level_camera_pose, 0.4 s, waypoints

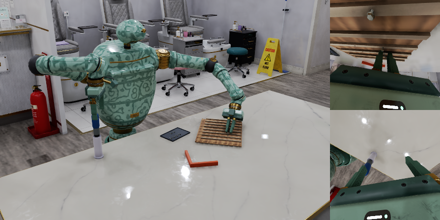R -289 534 1302, 0 100 0, -7 0 -100, 110. L 350 786 1631, -29 75 -59, 88 -3 -48, 13. Base. Camera 816, 0 38 93, 100 0 0
R428634576500600500493500400110 L588697658471575441588497452013 B500500500

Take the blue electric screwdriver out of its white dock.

R428634576500600500494500400110 L586690657471575441588496452013
